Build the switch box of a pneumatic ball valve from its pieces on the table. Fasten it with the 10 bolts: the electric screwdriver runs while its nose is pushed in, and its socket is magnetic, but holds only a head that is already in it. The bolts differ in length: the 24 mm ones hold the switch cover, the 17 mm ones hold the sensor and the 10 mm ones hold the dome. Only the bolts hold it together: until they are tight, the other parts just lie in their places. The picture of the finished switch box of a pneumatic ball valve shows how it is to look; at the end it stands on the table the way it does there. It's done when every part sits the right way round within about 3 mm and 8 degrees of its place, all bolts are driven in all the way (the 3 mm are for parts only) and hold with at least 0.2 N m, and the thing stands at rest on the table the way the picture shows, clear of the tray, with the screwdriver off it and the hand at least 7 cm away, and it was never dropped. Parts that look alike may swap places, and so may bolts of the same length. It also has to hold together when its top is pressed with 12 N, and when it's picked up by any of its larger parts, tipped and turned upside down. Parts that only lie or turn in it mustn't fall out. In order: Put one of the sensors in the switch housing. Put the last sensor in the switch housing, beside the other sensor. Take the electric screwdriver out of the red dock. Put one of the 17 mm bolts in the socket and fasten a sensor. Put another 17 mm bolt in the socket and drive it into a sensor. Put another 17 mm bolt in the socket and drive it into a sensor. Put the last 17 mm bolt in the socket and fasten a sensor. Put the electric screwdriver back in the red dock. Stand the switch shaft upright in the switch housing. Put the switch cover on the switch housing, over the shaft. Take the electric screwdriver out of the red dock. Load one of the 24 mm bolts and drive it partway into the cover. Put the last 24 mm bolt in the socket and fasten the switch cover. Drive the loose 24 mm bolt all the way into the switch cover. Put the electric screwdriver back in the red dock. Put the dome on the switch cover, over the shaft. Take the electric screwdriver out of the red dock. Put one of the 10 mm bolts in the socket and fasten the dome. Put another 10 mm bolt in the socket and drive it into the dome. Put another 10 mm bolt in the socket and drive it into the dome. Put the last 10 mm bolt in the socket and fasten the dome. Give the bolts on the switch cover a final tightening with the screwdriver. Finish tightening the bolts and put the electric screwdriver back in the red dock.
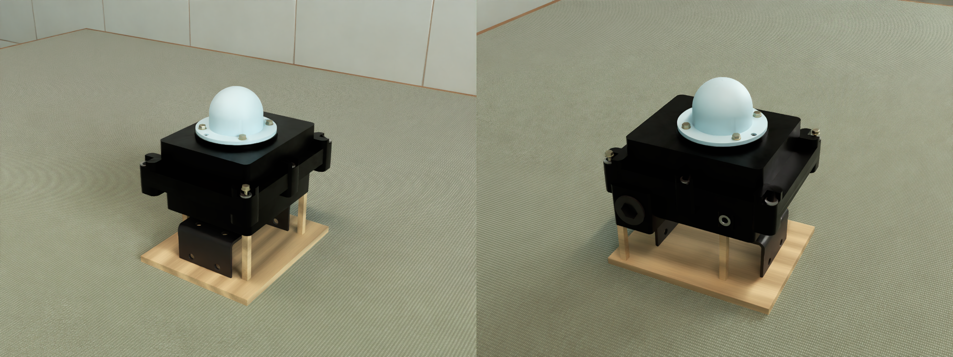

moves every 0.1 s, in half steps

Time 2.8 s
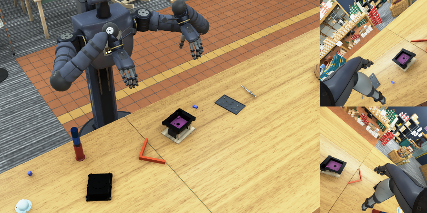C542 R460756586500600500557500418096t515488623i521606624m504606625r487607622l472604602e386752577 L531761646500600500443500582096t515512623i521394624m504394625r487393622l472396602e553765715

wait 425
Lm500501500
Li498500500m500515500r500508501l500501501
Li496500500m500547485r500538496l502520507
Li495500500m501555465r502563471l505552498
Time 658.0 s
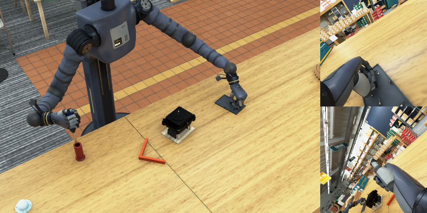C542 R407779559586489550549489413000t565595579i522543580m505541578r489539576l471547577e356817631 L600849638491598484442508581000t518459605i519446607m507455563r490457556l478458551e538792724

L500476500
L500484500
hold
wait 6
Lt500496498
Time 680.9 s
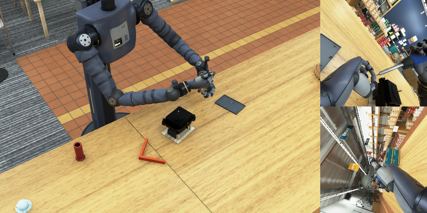C542 R556765619548450572585507448000t565595579i522542578m505539576r489537574l471545576e438812617 L551818628447509416417476550000t518459605i519446607m507455563r490457556l478458551e518811751

L500498500
hold
hold
hold
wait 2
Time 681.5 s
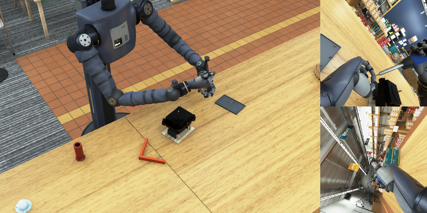C542 R556765619548450572585507448000t565595579i522542578m505539576r489537574l471545576e438812617 L551818628447509416417476550000t518459605i519446607m507455563r490457556l478458551e518811751

hold
hold
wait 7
L500498500
hold
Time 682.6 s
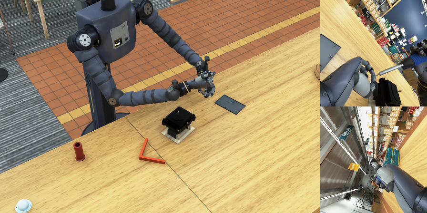C542 R556765619548450572585507448000t565595579i522542578m505539576r489537574l471545576e438812617 L551818628447509416417476550000t518459605i519446607m507455563r490457556l478458551e518811751

L501498497501504502500
L501498497502510504500i500504498
L501498497501516506500
L501500497500518509500
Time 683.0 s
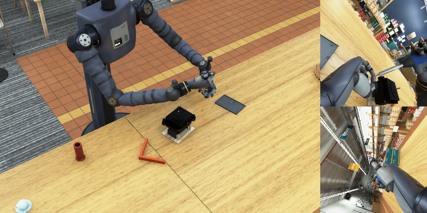C542 R556765619548450572585507448000t565595579i522542578m505539576r489537574l471545576e438812617 L551818628439507421423472557000t518459605i519447607m507455563r490457556l478458551e519811749

L499500498501520511500
L500500500502520510500
L500498500502518508500
L500498500502518508500
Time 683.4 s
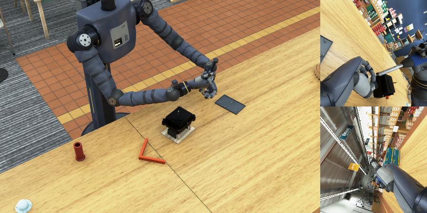C542 R556765619548450572585507448000t565595579i522542578m505539576r489537574l471545576e438812617 L551817628428503430434467567000t518459605i519447607m507455563r490457556l478458551e522810744

L500498500502518508500
L500500500502518508500
L500500500502516508500
L500500500500508504500
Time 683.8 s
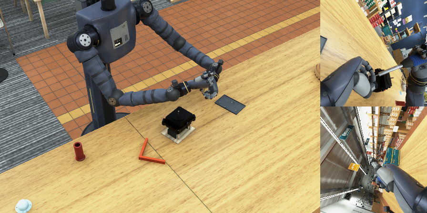C542 R556765619548450572585507448000t565595579i522542578m505539576r489537574l471545576e438812617 L551817628420499439444462574000t518459605i519447607m507455563r490457556l478458551e525808738

hold
hold
hold
hold
Lt500496498
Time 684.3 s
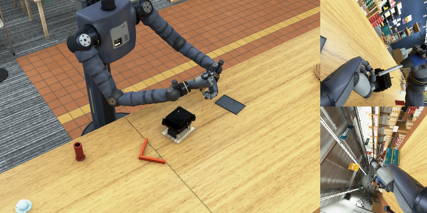C542 R556765619548450572585507448000t565595579i522542578m505539576r489537574l471545576e438812617 L551817628420499439444463574000t518459605i519447607m507455563r490457556l478458551e525808738

L498502501i500503498
L499506503
L499506503t500497498
L499506503
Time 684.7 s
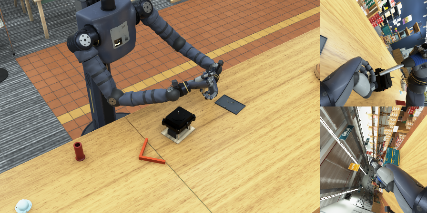C542 R556765619548450572585507448000t565595579i522542578m505539576r489537574l471545576e438812617 L551818628420499439444463574000t518459605i519446607m507455563r490457556l478458551e524809738

Li500502498r500501501
Lm500500501l500500501
hold
Li500502499
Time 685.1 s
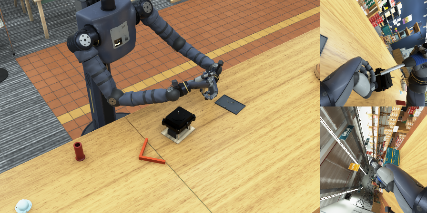C542 R556765619548450572585507448000t565595579i522542578m505539576r489537574l471545576e438812617 L551819629420499439444463574000t518459605i519446607m507455564r490458557l478459552e524809738

hold
hold
hold
hold
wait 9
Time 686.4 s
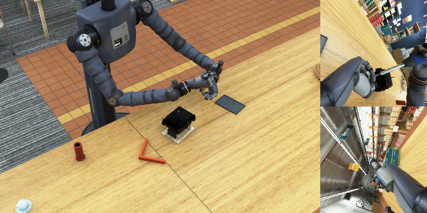C542 R556765619548450572585507448000t565595579i522542578m505539576r489537574l471545576e438812617 L551819629420499439444463574000t518459605i519446607m507455564r490458557l478458552e524809738

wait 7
Lt500499500i500501500
Lt500501500i500499500
Lt500502500i500498500
Lt500503500i500496500
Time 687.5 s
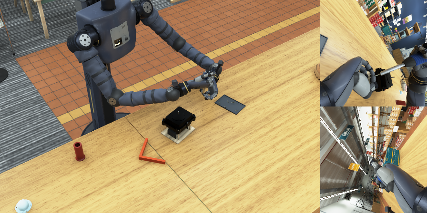C542 R556765619548450572585507448000t565595579i522542578m505539576r489537574l471545576e438812617 L551819629420499439444463574000t518461605i519445607m507455564r490458557l478458552e524809738

Lt500505500i499496500
R500500500 Li499497500
Li499498500m500501503r500501502l500500501
L501500502t500502501i500498500m500500506l500500503
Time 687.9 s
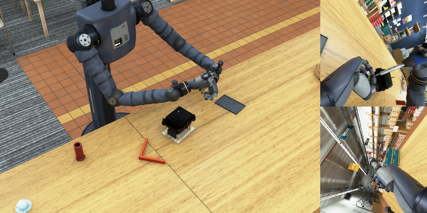C542 R556765619548450572585507448000t565595579i522542578m505539576r489537574l471545576e438812617 L551819629420499439444463574001t518465605i518441607m507456565r490458558l478459552e524809738

L511502508m500501507r500502506l501502505
R499496503 L523506516i500499501m500500506r500500504l500501503
R495486504496500500500 L527508520501500497500t500501501m500500502r500501503l501502504
R487472506492500502500e488490466 L525510519502500495500m499500502r500500502
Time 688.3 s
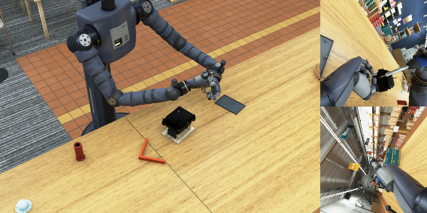C542 R555764619548451573585506447000t565595579i522542578m505539576r489537574l471545576e438812617 L556820632420500439444463574003t517466606i518439608m507456572r490459562l478461557e525808738

R463464511485496501500 L505506506505502487500m499500502r500500502l501501503
R436464519474494501500e445486420 L481500487509502476500r500500502
R422476522468494502500 L467496478510500469500m500500502r500500502
R422488522466492503500 L467496476511500466500
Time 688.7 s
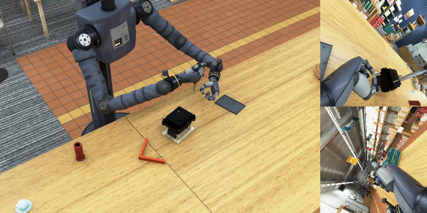C542 R542759624546467582587497450000t565595579i522542578m505539576r489537574l471545576e427809602 L552821629422518441438469572004t517467607i518439608m506457574r490460565l479461559e526807740

R422502526464492504500m500501493 L469496477511500466500r500500501
R421514529463492502500e427480448 L469494477511500468500
R437530521470492503500 L470494479510500469500
R463540511481494502500 L472494478508500470500
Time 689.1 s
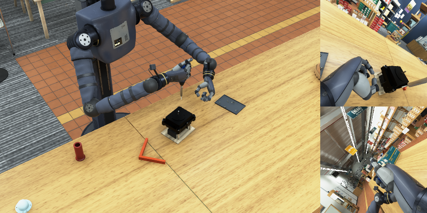C542 R527764629542487590589489456000t565595579i522542578m505539576r489537574l471545576e413806591 L546821624429541443432480570004t517467607i518439608m506457574r490460566l479461559e529804741

R486546504491498500500 L476498482509502476500
R498544501 L485498487506500484500
R503532501 L492498493503500492500
hold
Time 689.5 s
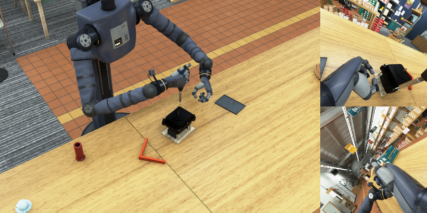C542 R526772629542489590589487457000t565595579i522542578m505539576r489537574l471545576e410811596 L543821622433550445430484570004t517467607i518439608m506457574r490460566l479461559e530803741

hold
L498500501
L498500501
hold
R498500501498500501500
hold
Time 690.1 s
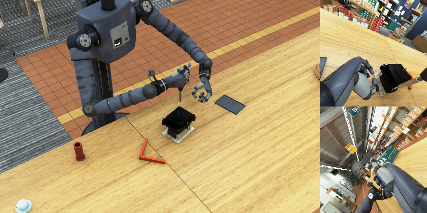C542 R526772629542489590589487457000t565595579i522542578m505539576r489537574l471545576e410811596 L543821622433550445430484570004t517467607i518439608m506457574r490460566l479461559e530803741

hold
hold
R500498500
hold
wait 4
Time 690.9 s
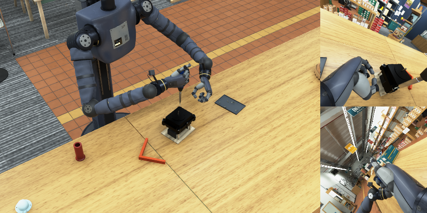C542 R526772629542489590589487457000t565595579i522542578m505539576r489537574l471545576e410811596 L543821622433550445430484570004t517467607i518439608m506457574r490460566l479461559e530803741

hold
hold
hold
hold
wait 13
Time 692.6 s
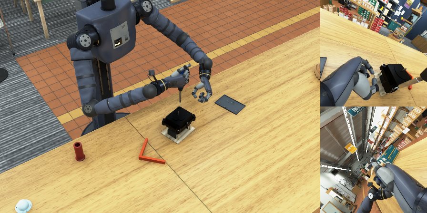C542 R526772629542489590589487457000t565595579i522542578m505539576r489537574l471545576e410811596 L543821622433550445430484570004t517467607i518439608m506457574r490460566l479461559e530803741

hold
hold
hold
hold
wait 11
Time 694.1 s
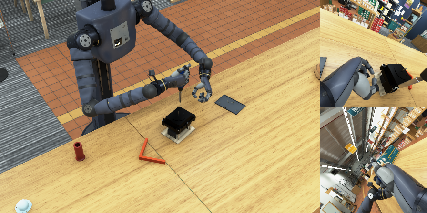C542 R526772629542489590589487457000t565595579i522542578m505539576r489537574l471545576e410811596 L543821622433550445430484570004t517467607i518439608m506457574r490460566l479461559e530803741

R496502497
R493506494
hold
hold
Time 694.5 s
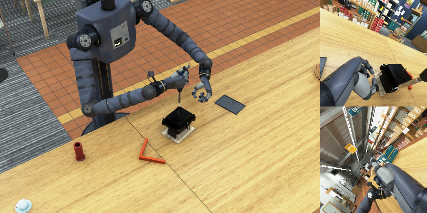C542 R525773628542489590589487457000t565595579i522542578m505539576r489537574l471545576e409811596 L543821622433550445430484570004t517467607i518439608m506457574r490460566l479461559e530803741

hold
hold
hold
hold
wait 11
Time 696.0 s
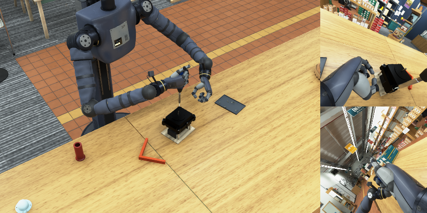C542 R525773628542489590589487457000t565595579i522542578m505539576r489537574l471545576e409811596 L543821622433550445430484570004t517467607i518439608m506457574r490460566l479461559e530803741

hold
hold
hold
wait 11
R500502500
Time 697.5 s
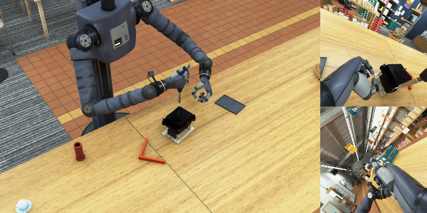C542 R525773628542489590589487457000t565595579i522542578m505539576r489537574l471545576e409811596 L543821622433550445430484570004t517467607i518439608m506457574r490460566l479461559e530803741

R501504502
R501504502
R502506499
hold
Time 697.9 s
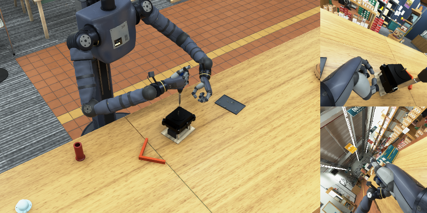C542 R526774628542489590589487457000t565595579i522542578m505539576r489537574l471545576e409812597 L543821622433550445430484570004t517467607i518439608m506457574r490460566l479461559e530803741

hold
R498498501
hold
hold
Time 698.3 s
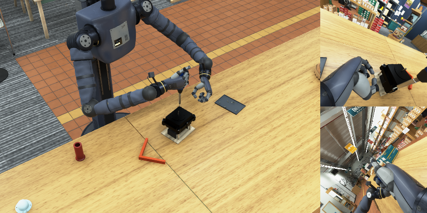C542 R526775628542489590589487457000t565595579i522542578m505539576r489537574l471545576e409812598 L543821622433550445430484570004t517467607i518439608m506457574r490460566l479461559e530803741

hold
hold
hold
hold
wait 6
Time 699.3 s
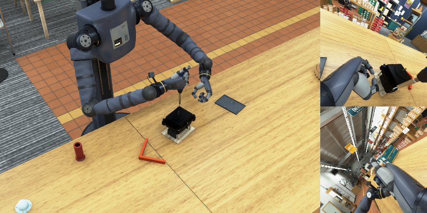C542 R526775628542489590589487457000t565595579i522542578m505539576r489537574l471545576e409812598 L543821622433550445430484570004t517467607i518439608m506457574r490460566l479461559e530803741

hold
hold
hold
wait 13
R500500500
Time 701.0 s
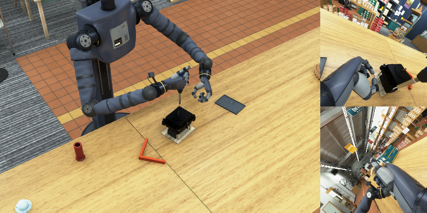C542 R526775628542489590589487457000t565595579i522542578m505539576r489536574l471545576e409812598 L543821622433550445430484570004t517467607i518439608m506457574r490460566l479461559e530803741

R500508500
R498514501
R498514501
R500512500
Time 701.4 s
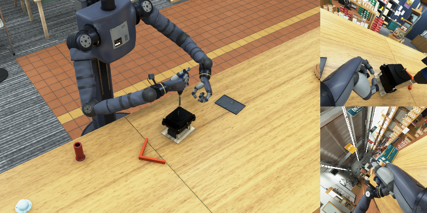C542 R526777628542489590589487457000t565595579i522542578m505539576r489536574l471545576e409813599 L543821622433550445430484570004t517467607i518439608m506457574r490460566l479461559e530803741

R500508500
R498506501
hold
R500504500498500501500
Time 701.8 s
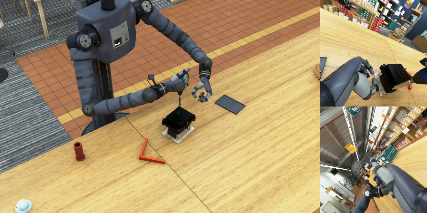C542 R525778628542490590589487457000t565595579i522541578m505539576r489537574l471545576e408814600 L543821622433550445430484570004t517467607i518439608m506457574r490460566l479461559e530803741

hold
hold
hold
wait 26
R499500498
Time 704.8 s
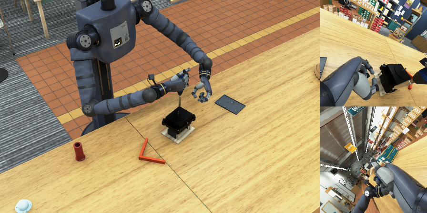C542 R526778628542490590589487457000t565595579i522542578m505539576r489536574l471545576e409813600 L543821622433550445430484570004t517467607i518439608m506457574r490460566l479461559e530803741

R500496500
hold
R500494500
L500498500499500498500
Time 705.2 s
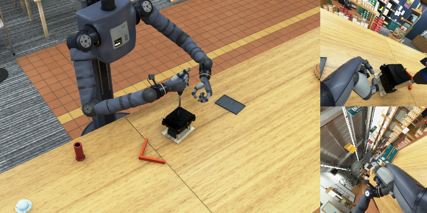C542 R526778628542490590589487457000t565595579i522541578m505539576r489536574l471545576e409813599 L543821622433550445431484570004t517467607i518439608m506457574r490460566l479461559e530803741

R499498503
hold
L498500501
R498500501
